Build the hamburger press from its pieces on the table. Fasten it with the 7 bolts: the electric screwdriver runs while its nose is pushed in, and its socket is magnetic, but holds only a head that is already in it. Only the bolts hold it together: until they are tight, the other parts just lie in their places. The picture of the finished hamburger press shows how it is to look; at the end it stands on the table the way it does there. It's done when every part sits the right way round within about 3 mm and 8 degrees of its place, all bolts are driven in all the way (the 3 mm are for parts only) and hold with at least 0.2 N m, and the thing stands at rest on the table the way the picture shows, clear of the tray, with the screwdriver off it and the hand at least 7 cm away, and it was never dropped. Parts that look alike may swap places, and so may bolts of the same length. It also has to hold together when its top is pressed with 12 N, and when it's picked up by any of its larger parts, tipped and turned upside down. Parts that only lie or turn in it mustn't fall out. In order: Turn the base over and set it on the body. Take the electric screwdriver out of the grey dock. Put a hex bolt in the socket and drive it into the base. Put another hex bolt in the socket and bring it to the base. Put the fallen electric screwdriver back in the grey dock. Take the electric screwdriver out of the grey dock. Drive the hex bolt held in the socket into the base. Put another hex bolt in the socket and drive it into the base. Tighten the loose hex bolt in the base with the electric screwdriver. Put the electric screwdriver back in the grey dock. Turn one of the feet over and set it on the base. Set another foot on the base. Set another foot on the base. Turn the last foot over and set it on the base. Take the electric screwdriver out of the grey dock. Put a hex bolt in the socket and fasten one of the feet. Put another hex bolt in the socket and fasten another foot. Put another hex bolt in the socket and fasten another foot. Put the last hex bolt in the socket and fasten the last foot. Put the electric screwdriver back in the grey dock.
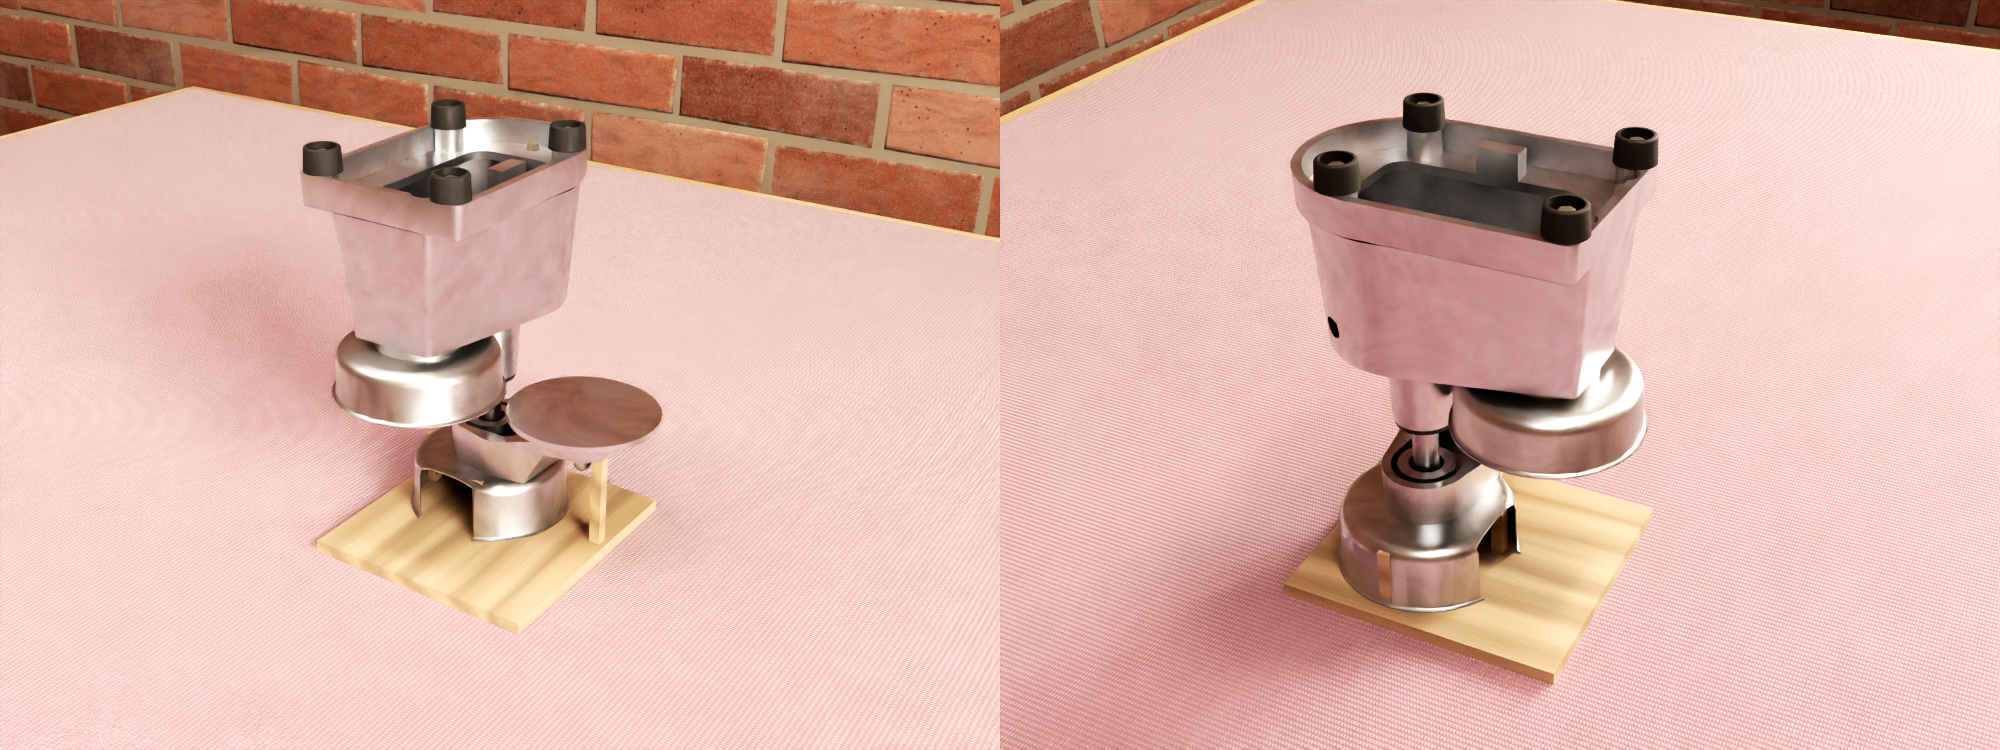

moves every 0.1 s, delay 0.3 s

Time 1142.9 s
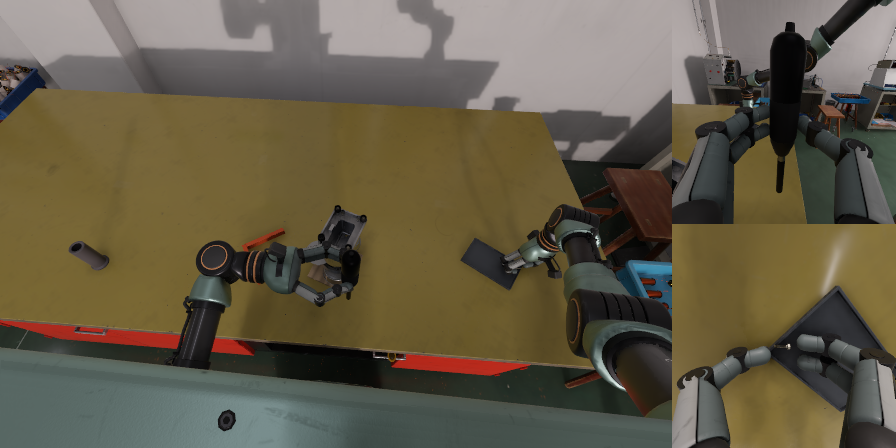C558 R630701338499600500401499486026t500478629i512521631m488521631e595609273 L503629304599501490490500401027t500522645i512478646m488478646e436631231

R494499497
R494499498
R494499498
R494499498500501500500
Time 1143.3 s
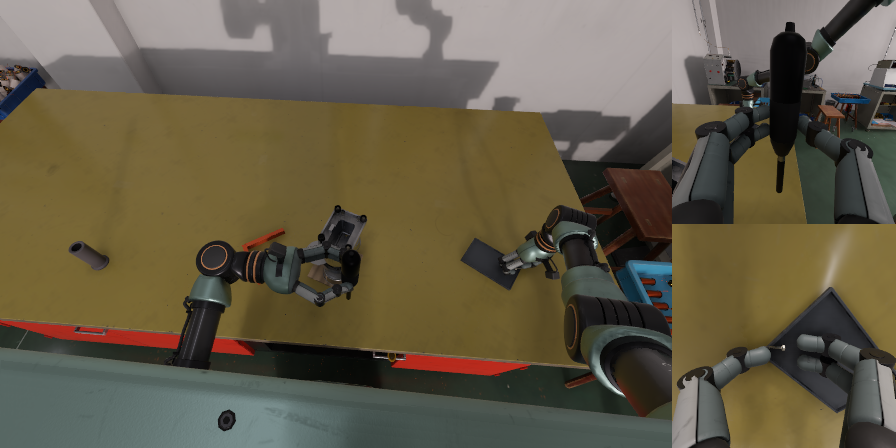C558 R628701337499600500401499486026t500478629i512521631m488521631e594611271 L503629304599501490490500401027t500522645i512478646m488478646e436631231

R494499498
R494498499
R494498498
R495498498
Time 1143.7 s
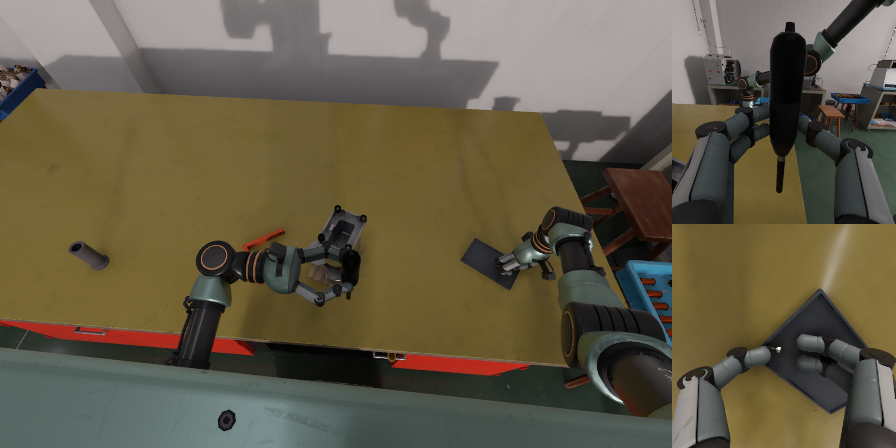C558 R626701337499600500401499486026t500478629i512521631m488521631e593612269 L503629304599501490490500401027t500522645i512478646m488478646e436631231

R495499498
R495498498
R494498497
R493498497
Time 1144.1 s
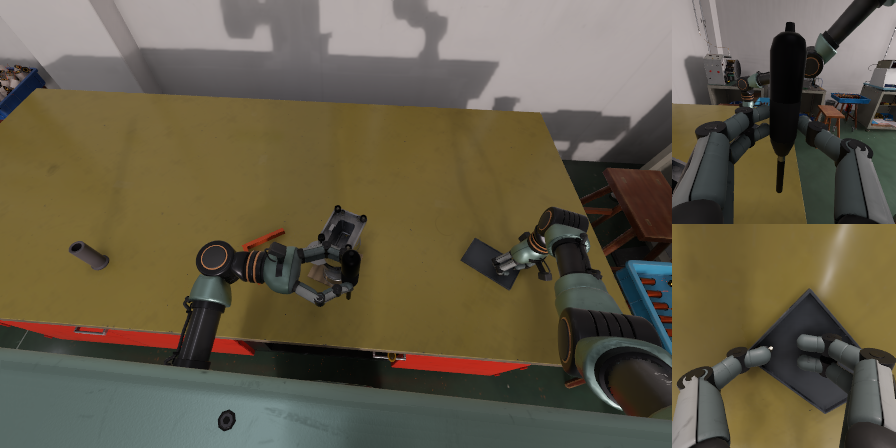C558 R624701336499600500401499486026t500478629i512521631m488521631e592614268 L503629304599501490490500401027t500522645i512478646m488478646e436631231

R493499498
R494499498
R494499498
R494499498
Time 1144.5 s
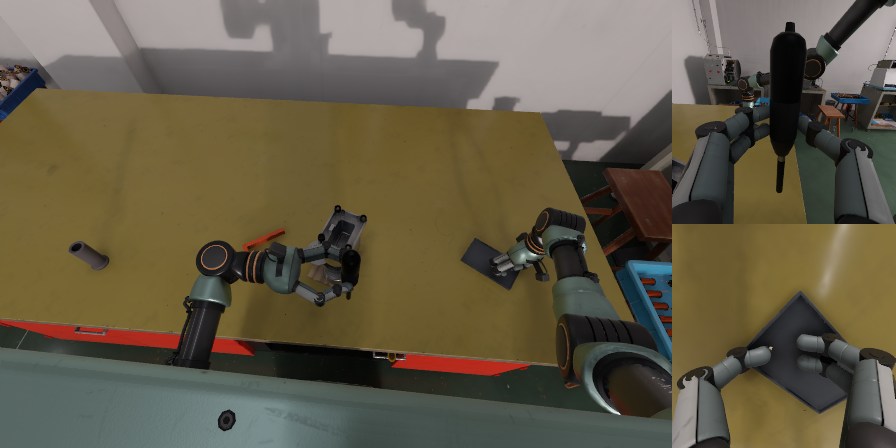C558 R622701336499600500401499486026t500478629i512521631m488521631e592615266 L503629304599501490490500401027t500522645i512478646m488478646e436631231

R494499498
R494499498
R493499498
R494499498
